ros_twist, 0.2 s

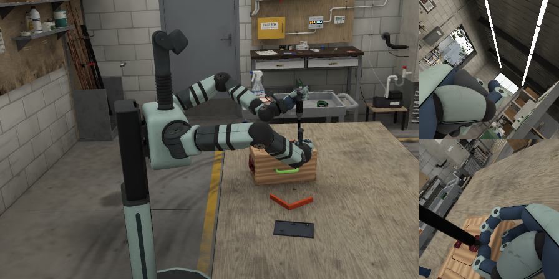R 605 -68 237, -14 99 -4, 94 12 -32, 0, tips 15 34 90, 21 43 91, 5 38 53, -8 36 47. L 637 -104 466, 63 -72 30, -68 -69 -24, 0, tips 33 -54 86, 17 -30 64, 5 -28 61, -8 -26 56. Base. Camera -135 -1635 892, 20 92 -34, 97 -23 -5

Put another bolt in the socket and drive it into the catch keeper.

right_twist: {linear: {x: 0.001, y: 0.003, z: 0.009}, angular: {x: 0.35, y: -0.06, z: -0.15}}
right_gripper: {position: 0.000}
right_thumb: {thumb_x: 0.000, thumb_y: 0.000, thumb_z: 0.000}
right_index: {index_x: 0.000, index_y: 0.000, index_z: 0.000}
right_middle: {middle_x: 0.000, middle_y: 0.000, middle_z: 0.000}
right_ring: {ring_x: 0.000, ring_y: 0.000, ring_z: 0.000}
left_twist: {linear: {x: 0.000, y: 0.000, z: 0.000}, angular: {x: 0.00, y: 0.00, z: 0.00}}
left_gripper: {position: 0.000}
left_thumb: {thumb_x: 0.000, thumb_y: 0.000, thumb_z: 0.000}
left_index: {index_x: 0.000, index_y: 0.000, index_z: 0.000}
left_middle: {middle_x: 0.000, middle_y: 0.000, middle_z: 0.000}
left_ring: {ring_x: 0.000, ring_y: 0.000, ring_z: 0.000}
cmd_vel: {linear: {x: 0.000, y: 0.000}, angular: {z: 0.00}}
